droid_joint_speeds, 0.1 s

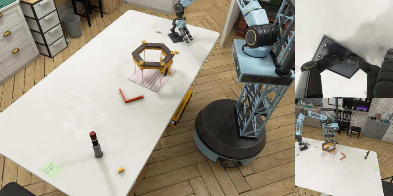R joints 68 59 31 92 -41 43 -163, 546 -524 9, -3 2 -100, -82 57 4, 9, tips 0 -17 158, 30 124 158, 0 15 160, -30 125 157. Torso joints 504. Base. Camera 581 1306 1154, 9 -67 -73, -99 -13 0

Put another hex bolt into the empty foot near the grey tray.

[0.00, 0.00, 0.00, 0.00, 0.00, 0.00, 0.00, 0.97, 0.000, 0.024, 0.000, 0.000, 0.000, 0.000, 0.000, -0.033, -0.006, 0.000, 0.000, 0.000, 0.000, 0.000, 0.000, 0.00]
